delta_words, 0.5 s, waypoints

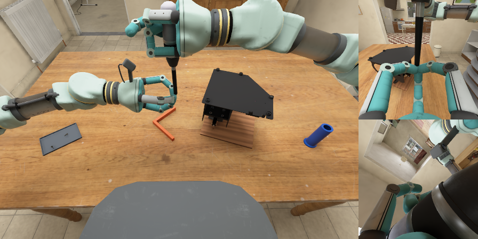R -94 137 320, -100 3 -1, 2 16 -99, 2, tips 0 0 136, -5 -3 83, 14 -16 80. L -8 315 337, 99 10 2, 6 -50 -87, 0, tips 0 8 132, 5 -5 132, -8 -4 132. Base. Camera 602, 0 77 63, 100 0 0

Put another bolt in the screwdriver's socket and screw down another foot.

R right 4 up 18 tipleft 1 open 2t500500500i514521439m466518441 L up 2 near 1t500497497i496504496m506503495 B500500500
